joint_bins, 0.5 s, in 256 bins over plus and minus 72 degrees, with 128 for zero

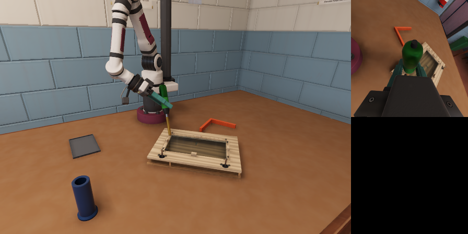R joints 56 23 141 -110 -72 6, 221 -36 144, 33 71 -62, 92 -9 39, 31. Camera 873 -397 426, -78 48 -40, 52 86 2

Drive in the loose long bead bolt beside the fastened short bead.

129 128 128 128 127 127 0
